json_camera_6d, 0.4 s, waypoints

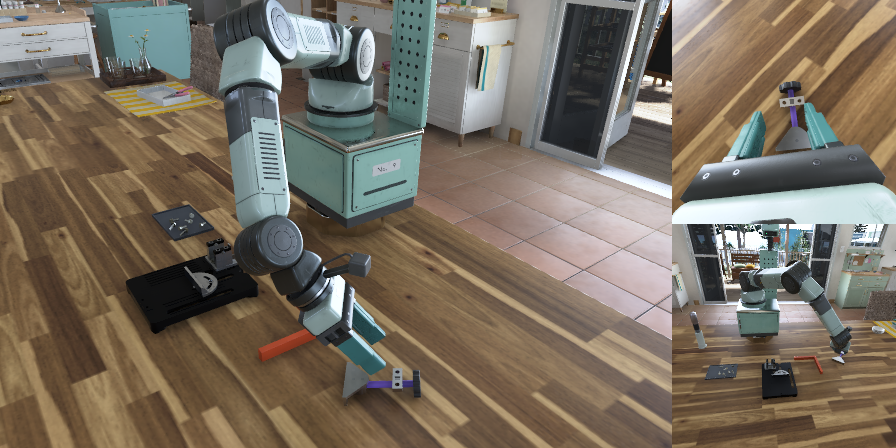R 55 184 805, 66 69 30, -8 46 -88, 55. Camera 613, 1 -88 -47
{"arm": {"position": [0.055, 0.184, 0.805], "rotation": [0.749, -0.558, -0.356, -0.076, 0.461, -0.884], "gripper": 0.055}}

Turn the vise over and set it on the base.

{"arm": {"position": [0.066, 0.191, 0.793], "rotation": [0.727, -0.565, -0.390, -0.104, 0.472, -0.876], "gripper": 0.055}}
